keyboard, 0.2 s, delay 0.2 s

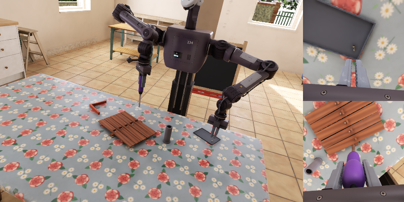R -1 490 1140, 0 100 0, -41 0 91, 35. L 462 724 1016, -7 99 -11, 84 0 -54, 7. Base. Camera 781, 5 46 88, 99 -12 0

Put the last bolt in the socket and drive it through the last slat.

R> x35 L> d1 f17 w2
